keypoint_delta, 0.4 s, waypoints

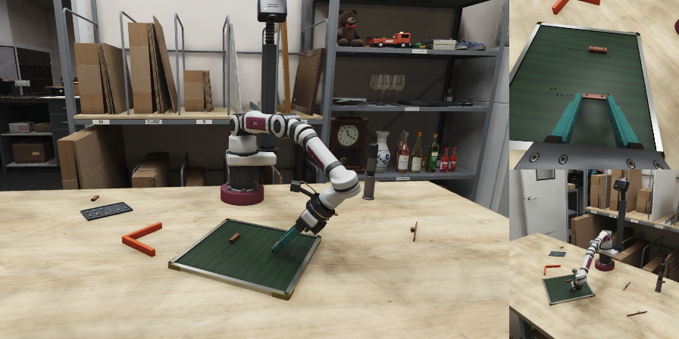R 76 423 834, -59 77 25, 39 0 92, 46. Camera 1212, 0 25 97, 100 -2 0

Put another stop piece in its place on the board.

R500505501503499503498500492
